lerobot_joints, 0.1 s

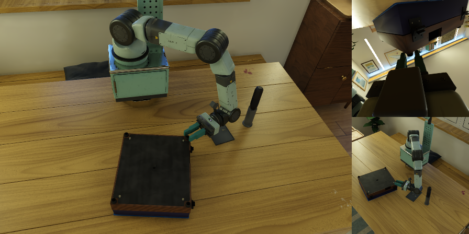R joints -51 79 3 85 -64 98 -13, 383 159 104, 41 -91 -2, 91 41 0, 24. Camera 1063 -76 973, -66 17 -73, 20 98 5
{"j1.pos": -51.4, "j2.pos": 79.2, "j3.pos": 2.8, "j4.pos": 85.4, "j5.pos": -63.7, "j6.pos": 98.2, "j7.pos": -12.6, "grip.pos": 26}

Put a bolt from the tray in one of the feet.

{"j1.pos": -51.4, "j2.pos": 78.9, "j3.pos": 2.8, "j4.pos": 85.6, "j5.pos": -63.7, "j6.pos": 98.2, "j7.pos": -12.6, "grip.pos": 33}
